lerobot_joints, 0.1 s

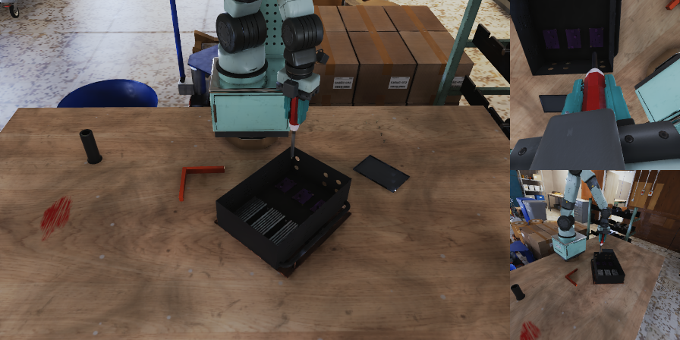R joints -32 9 -6 133 2 37 60, 289 114 277, 0 0 -100, -58 -82 0, 27. Camera 1176 1 897, -74 1 -67, 1 100 0
{"j1.pos": -32.4, "j2.pos": 9.3, "j3.pos": -6.4, "j4.pos": 133.4, "j5.pos": 1.7, "j6.pos": 37.4, "j7.pos": 60.4, "grip.pos": 29}

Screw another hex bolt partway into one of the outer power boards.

{"j1.pos": -29.3, "j2.pos": 10.9, "j3.pos": -8.5, "j4.pos": 135.3, "j5.pos": 3.0, "j6.pos": 34.0, "j7.pos": 59.6, "grip.pos": 0}
